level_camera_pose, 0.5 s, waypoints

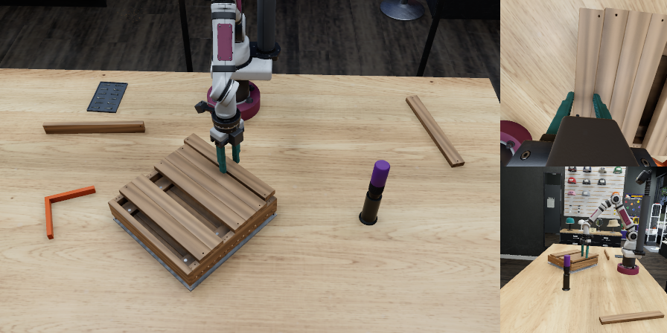R -65 973 890, 1 100 -1, -69 0 -73, 37. Camera 1080, -1 74 67, 100 1 0
R484743473501600499431500427037

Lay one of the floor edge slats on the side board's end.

R484744473500600498431499428051
